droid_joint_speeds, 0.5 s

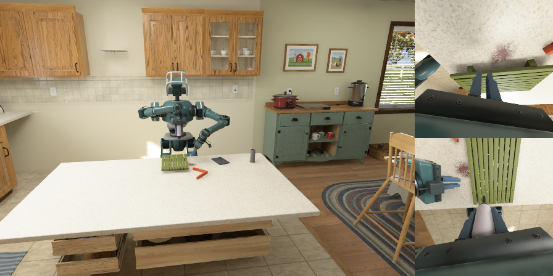R joints 98 15 -81 88 -82 101 -115, 446 -10 1008, 0 0 -100, 17 -98 0, 33. L joints 79 38 -90 84 -71 64 -74, 504 97 836, -7 -51 -85, 93 -34 13, 11. Torso joints 334. Base. Camera 2499 -86 1568, -95 14 -29, 15 99 0

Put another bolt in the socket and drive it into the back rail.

[0.35, -0.16, -0.07, -0.24, 0.31, 0.04, -0.04, 0.99, 0.20, 0.31, -0.16, 0.05, -0.25, 0.30, -0.54, 0.90, -0.003, 0.000, 0.000, 0.000]
